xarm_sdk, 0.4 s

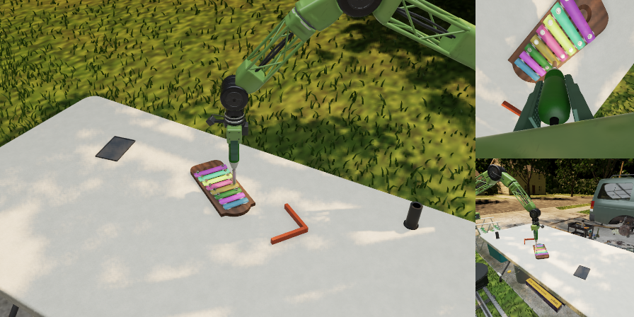R 1003 135 147, -1 0 -100, 13 -99 0, 36. Base. Camera 812 1473 1123, 11 -80 -59, -99 -14 1
arm.set_servo_cartesian([1003.2, 134.9, 147.0, -179.8, 0.3, 7.7])
arm.set_gripper_position(292)
base.move(0.0, 0.0, 0.0)

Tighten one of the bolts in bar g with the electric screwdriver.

arm.set_servo_cartesian([1003.6, 135.1, 143.0, -179.8, 0.3, 7.7])
arm.set_gripper_position(166)
